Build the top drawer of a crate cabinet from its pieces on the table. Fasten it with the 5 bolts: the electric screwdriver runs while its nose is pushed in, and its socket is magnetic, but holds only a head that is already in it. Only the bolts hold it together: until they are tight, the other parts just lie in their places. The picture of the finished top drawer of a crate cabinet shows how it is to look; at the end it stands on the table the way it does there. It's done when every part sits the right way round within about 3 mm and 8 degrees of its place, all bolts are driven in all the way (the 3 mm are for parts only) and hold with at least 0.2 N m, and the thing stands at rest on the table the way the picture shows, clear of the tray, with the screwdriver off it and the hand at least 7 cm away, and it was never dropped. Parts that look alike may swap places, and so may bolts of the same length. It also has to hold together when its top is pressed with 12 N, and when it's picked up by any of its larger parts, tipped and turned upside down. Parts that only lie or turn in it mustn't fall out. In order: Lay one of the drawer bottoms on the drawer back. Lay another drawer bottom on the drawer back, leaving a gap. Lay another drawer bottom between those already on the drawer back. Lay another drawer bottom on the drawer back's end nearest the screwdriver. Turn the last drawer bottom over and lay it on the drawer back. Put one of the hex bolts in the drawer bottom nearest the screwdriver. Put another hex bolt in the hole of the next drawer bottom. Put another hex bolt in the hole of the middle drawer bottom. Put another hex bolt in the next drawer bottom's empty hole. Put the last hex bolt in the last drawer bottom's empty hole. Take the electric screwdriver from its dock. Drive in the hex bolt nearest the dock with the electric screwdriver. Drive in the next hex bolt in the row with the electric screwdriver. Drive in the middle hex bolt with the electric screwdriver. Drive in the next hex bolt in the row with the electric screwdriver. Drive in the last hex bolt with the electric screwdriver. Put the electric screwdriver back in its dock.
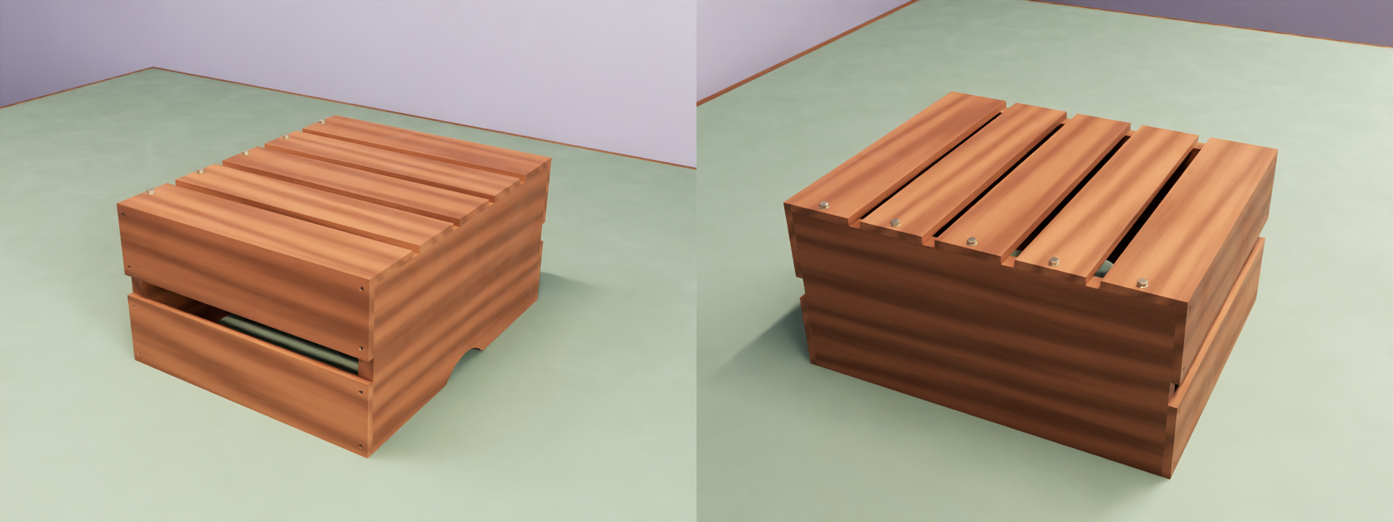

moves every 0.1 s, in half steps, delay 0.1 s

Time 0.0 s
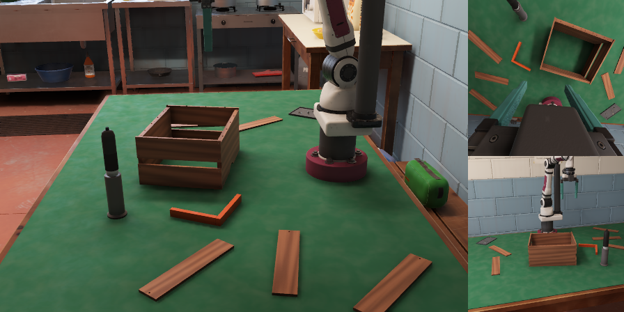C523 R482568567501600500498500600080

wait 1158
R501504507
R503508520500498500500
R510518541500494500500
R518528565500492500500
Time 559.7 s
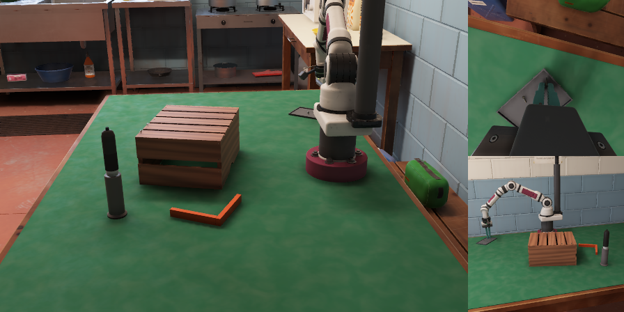C523 R583659709511599500517498401006

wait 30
R500496500
R500484500
R494470495499500502500
R471454483498498508500
R445446472497498514500
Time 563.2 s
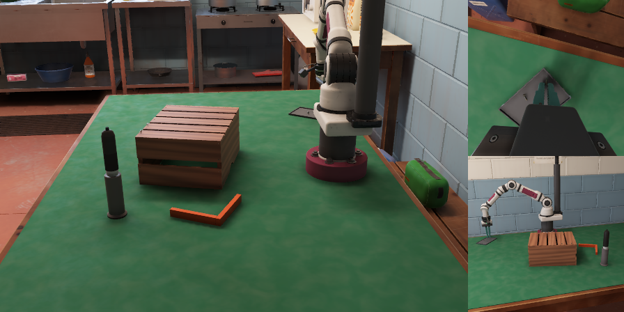C523 R582655708510600500517499401006

R422450463496498521500
R409456458494496524500
R405458454494496526500
R404458451493496528500
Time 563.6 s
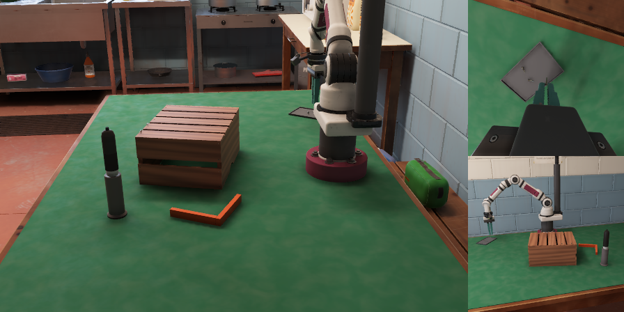C523 R566644700496600499519499402006

R406458450493496528500
R407458448493496528500
R408464447494496526500
R407470444494496526500
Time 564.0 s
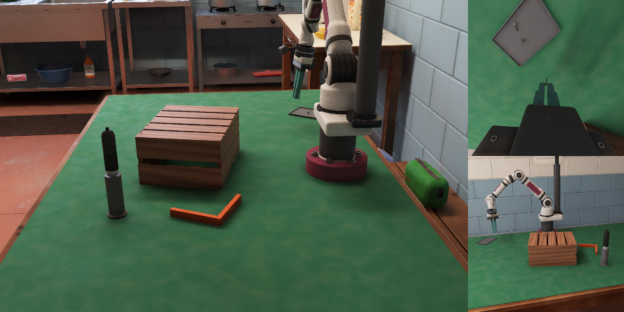C523 R547636690479598495522499402006

R406474441493496528500
R406472441493496528500
R404470442493496528500
R403468439493496528500
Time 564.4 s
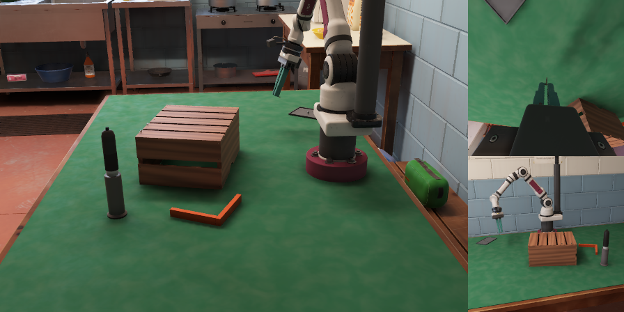C523 R528630678463592490525500403006

R406468439493496528500
R406468437494496526500
R407472435492496525500
R408476433491496527500
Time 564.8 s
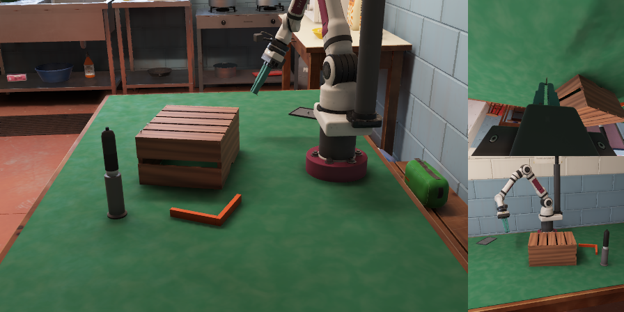C523 R509624665448584485527500404006

R410476434493496528500
R411478432493496528500
R412478431492494525500
R412480431492496525500
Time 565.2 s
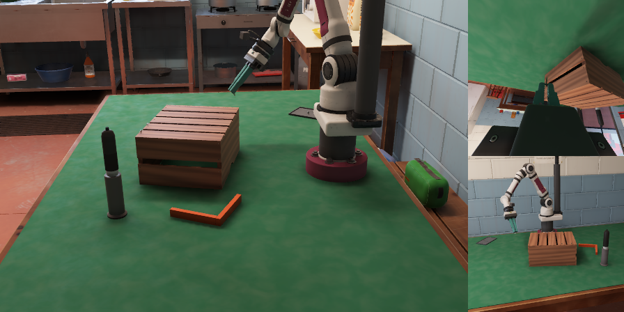C523 R491619651434573480530500405006

R415484430492496525500
R417488429491496527500
R415488430491496527500
R414488432492496525500
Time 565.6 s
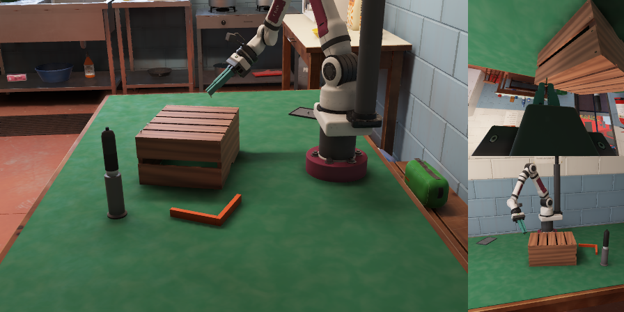C523 R473616637424560474533500405006

R415490430492496525500
R418494427491496527500
R418496423491496527500
R419500421492496525500
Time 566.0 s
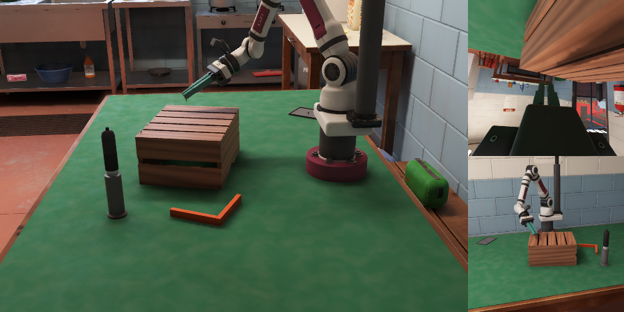C523 R456615622416544469535501406006

R424502419493496523500
R436508427492496521500
R455516448494498517500
R472524470
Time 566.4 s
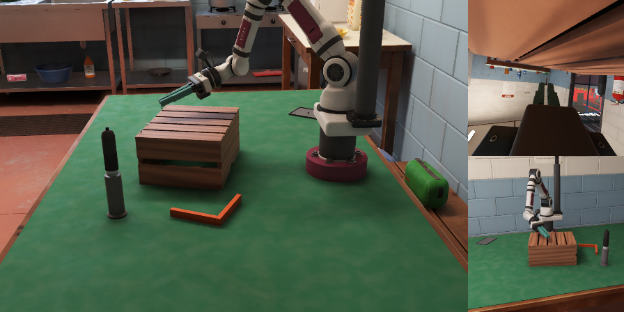C523 R442616606411530464538501407006

R488524489497500505500
R496520498
R502512501
hold
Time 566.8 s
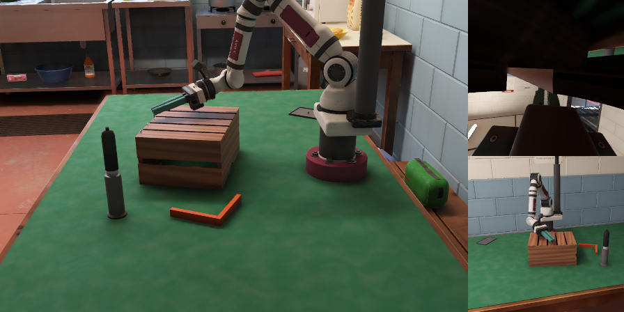C523 R439620604410526464538501407006

R500500500
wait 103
R499500502
R496502503499500497500
hold
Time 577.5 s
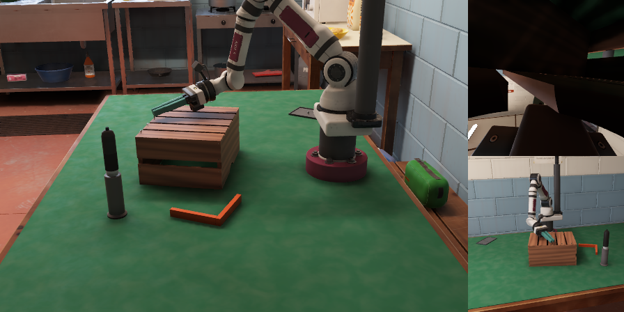C523 R439620604411526464538501407006

R499500502498500499500
hold
hold
hold
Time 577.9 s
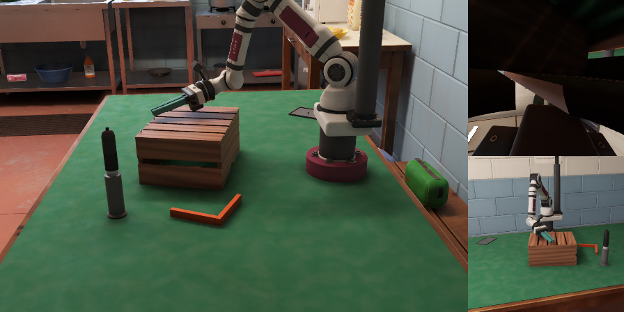C523 R439620604411527464538500407006

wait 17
R500500500496500498500
R500500500496500496500
hold
hold
hold
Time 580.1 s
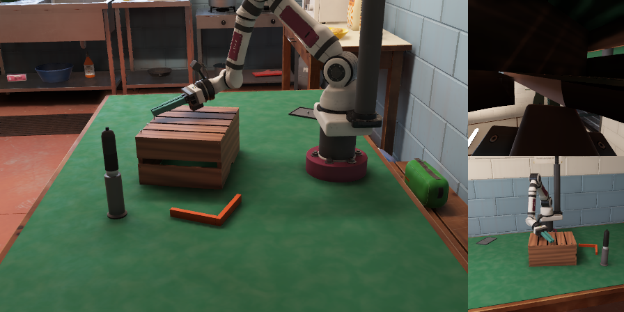C523 R439620604411528463538497407006

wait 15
R500502500
R499506502
R499508502
hold
R500502500
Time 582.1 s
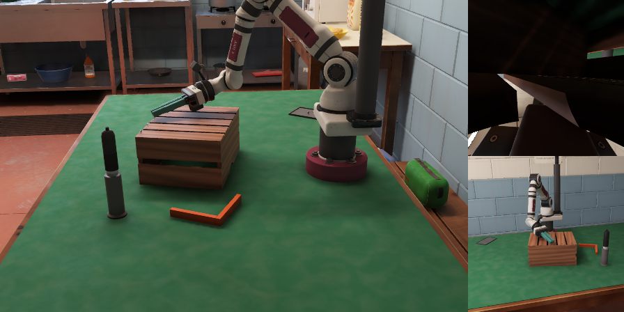C523 R439622605411528463538497407006

hold
hold
hold
hold
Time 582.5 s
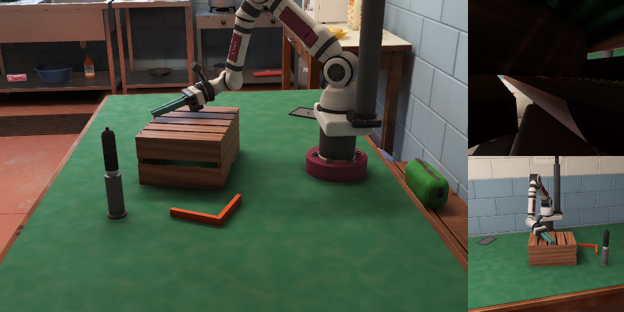C523 R439622605411528463538497407006

hold
hold
hold
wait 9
R500500500500500500515
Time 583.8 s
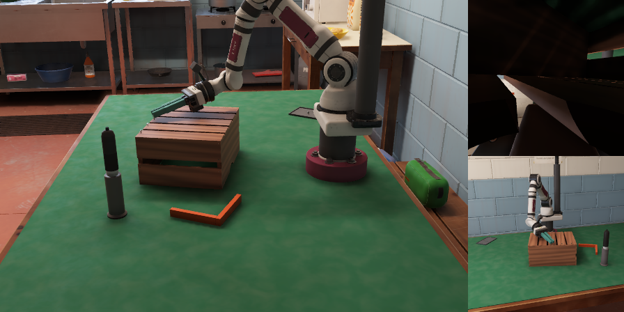C523 R439622605411528463538497407006

R500500500500500500509
hold
hold
hold
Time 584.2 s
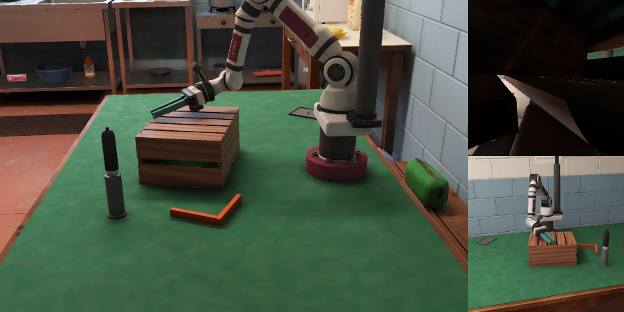C523 R439622605411528463538497407015

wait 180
R500498500
R500488500
R503476504501502498500
R519470521502510492500
R538470544505520487500
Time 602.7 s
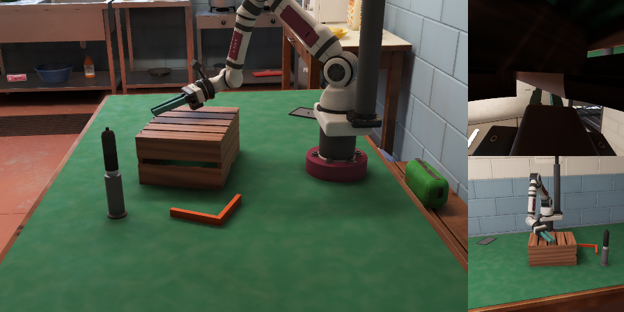C523 R439618605411529464537497407015

R556476567505528482500
R567486579506532479500
R572496584506534476500
R575502583505536473500
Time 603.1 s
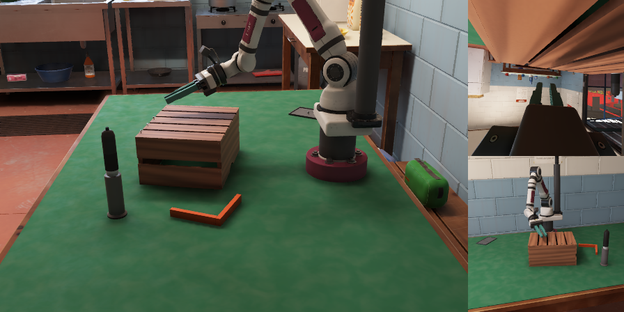C523 R451614619411541483517497402015

R578506580503536472500
R582506577500536473500
R585510575497536474500
R586512573497536474500
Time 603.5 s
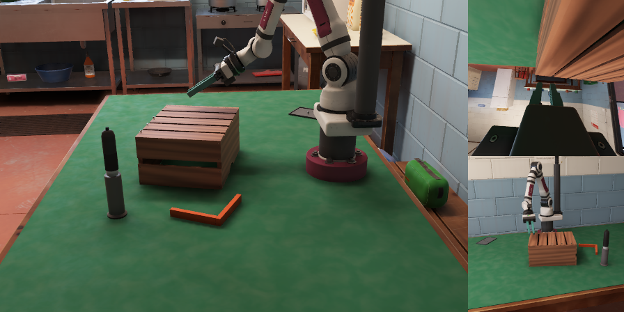C523 R467615635418557504492497400015

R585514570496536473500
R585516570496536473500
R586520573494538472500
R586520573491538473500
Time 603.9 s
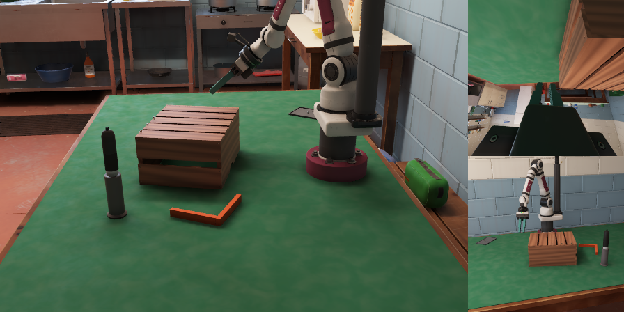C523 R485618649432571520468497405015

R583520571490538475500
R579518569489536477500
R577520568489536477500
R579524569487538478500
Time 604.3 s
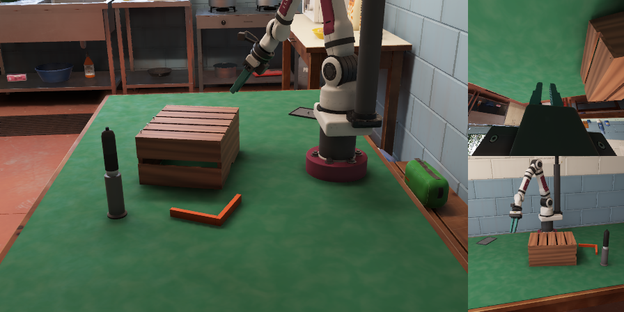C523 R501622663451583528446496416015

R584526569484538478500
R590530570484536478500
R592532571483536480500
R590536570482538482500
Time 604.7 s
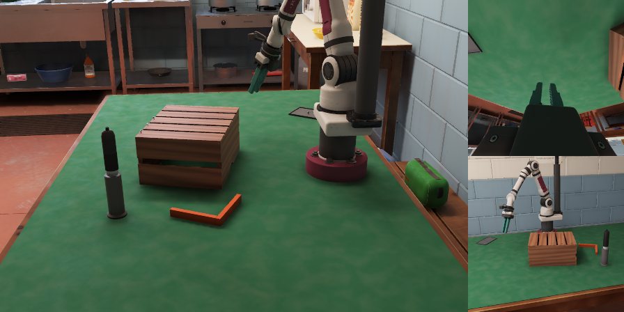C523 R518628677471592527426496433015

R588536569480538481500
R586538568480538483500
R586538568479536485500
R585540566478536486500
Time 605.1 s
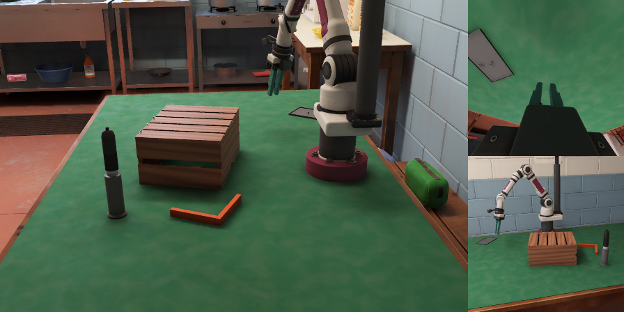C523 R535635692487598518411497455015

R586540564479536489500
R587542562479536489500
R586544560478536491500
R584548556477536493500
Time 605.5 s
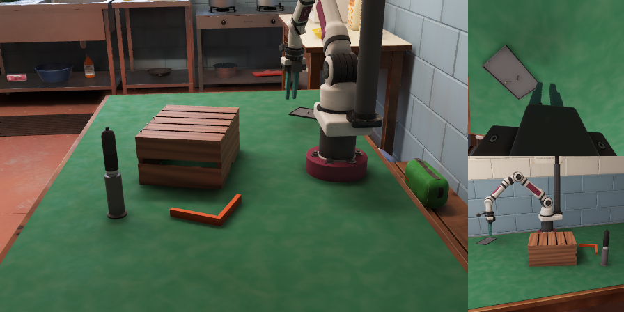C523 R553643705497600503402498478015

R572550548480530495500
R555550537484524496500
R532544521492514498500
R513534509
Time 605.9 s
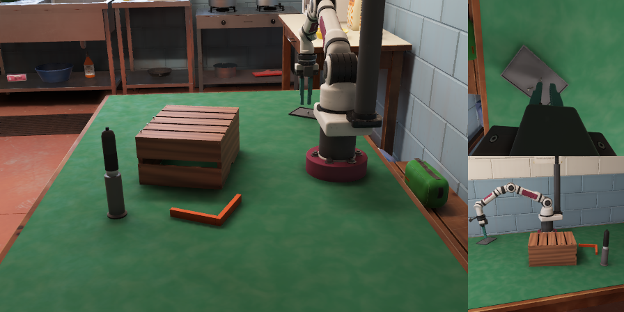C523 R566652714499599489400499498015

R504520502
hold
hold
hold
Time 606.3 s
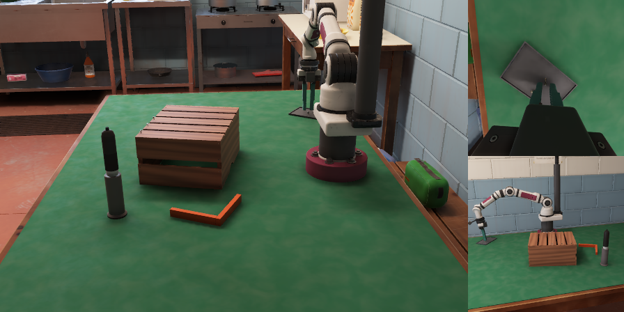C523 R566656714499599489400499499015

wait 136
R500502500
R501506498503498499500
R501510498
R501512498
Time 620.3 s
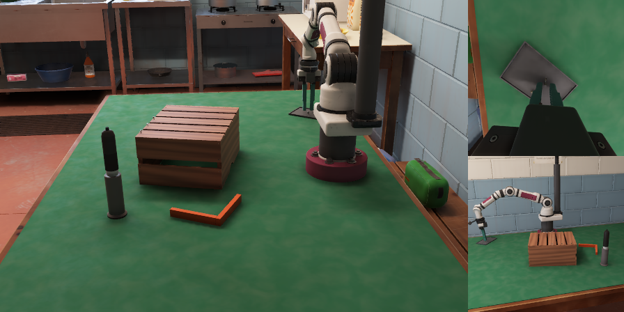C523 R567657714500600490400499498015

R501512498
R500508500
R500506500
hold
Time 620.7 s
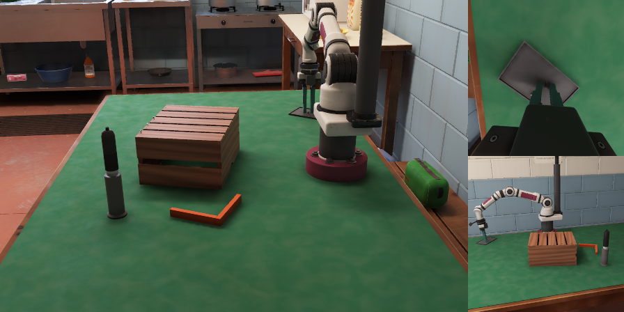C523 R567659714500600490400499498015

hold
R500500500501500498485
hold
hold
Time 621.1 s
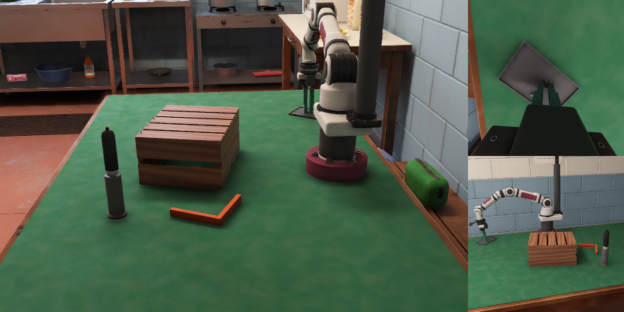C523 R567659714500600491400500498006

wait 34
R500490500
R497478501500498500500
R485462490504490500500
R466450474511478501500
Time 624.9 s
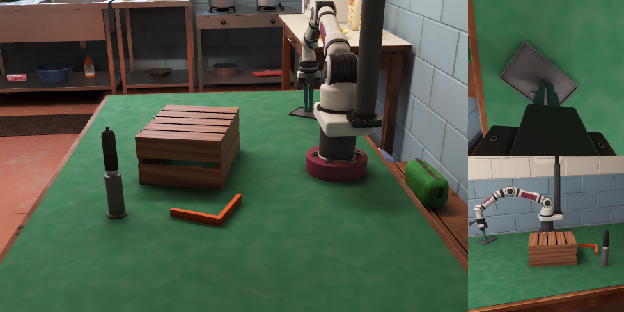C523 R566656714501600491400500497006

R447444458516466504500
R432446448520458505500
R424450441523454507500
R421452440522452509500
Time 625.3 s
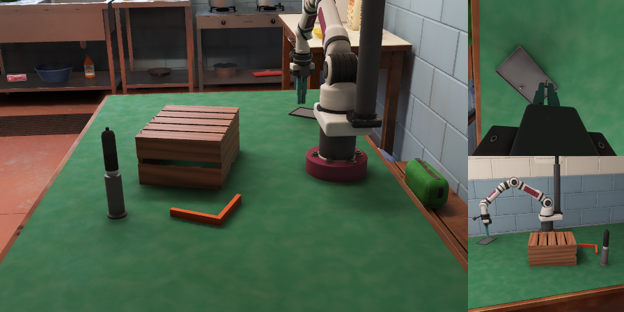C523 R555645705499600506404500472006

R420456441520452513500
R422460442518452514500
R421462440519452516500
R418464436518450518500
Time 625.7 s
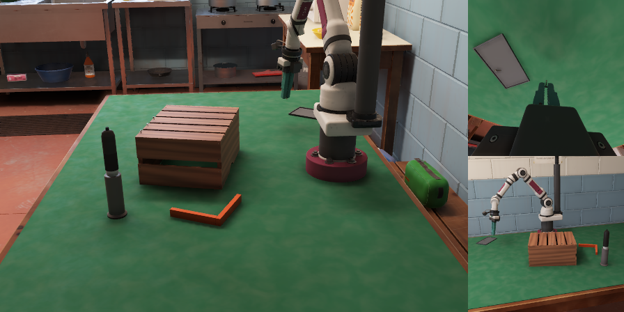C523 R539636693487597519419500442006

R416466435517450520500
R416468435513450522500
R415468434512452524500
R415468434511452523500
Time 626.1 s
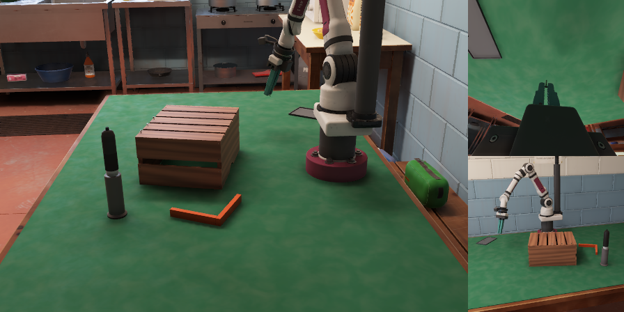C523 R522629679466591522443499418006

R415470434510450525500
R416472435508450529500
R416474435505450530500
R414476436503450529500
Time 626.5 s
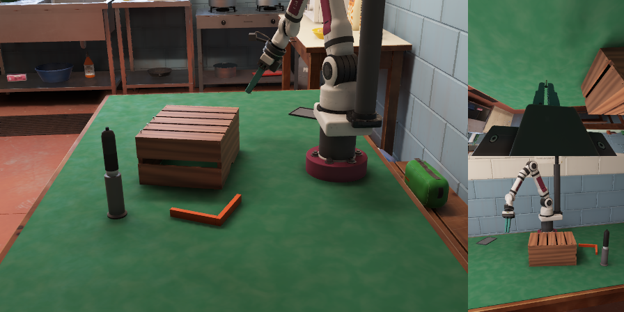C523 R505623666444582514474499403006

R413480438502452528500
R415480439499452529500
R414480436496450529500
R415482434494450529500
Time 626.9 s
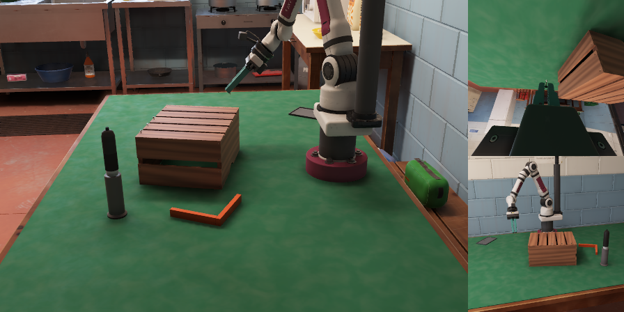C523 R488619653429570493508498400006

R412484435493452528500
R414486440490452529500
R414486440488452528500
R413486438486452527500
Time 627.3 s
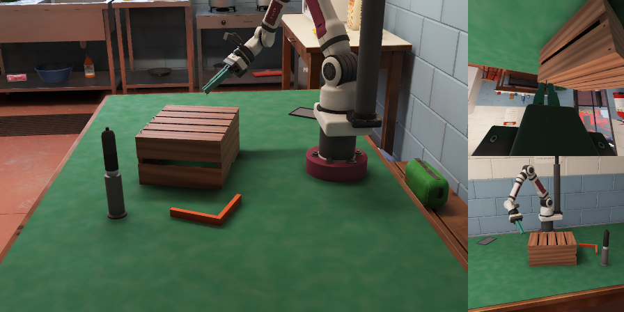C523 R470616640425555464542497409006

R414492432485454526500
R415498428484454523500
R418504432480456521500
R423510439481458520500
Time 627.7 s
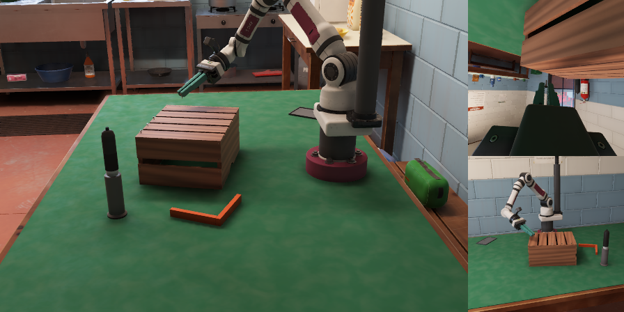C523 R453614626435539435570497429006

R442518455484470514500
R464524470491482509500
R482524486496492504500
R492522494
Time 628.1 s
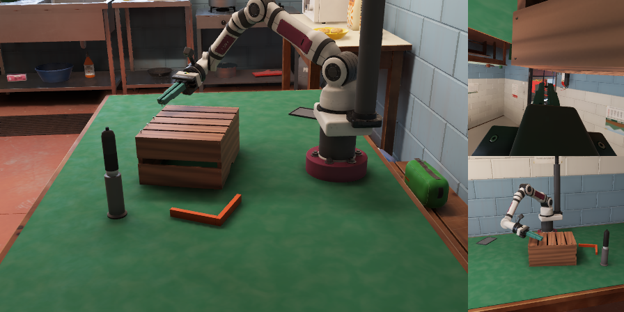C523 R443618618447527420583497444006

R498516499
hold
hold
hold
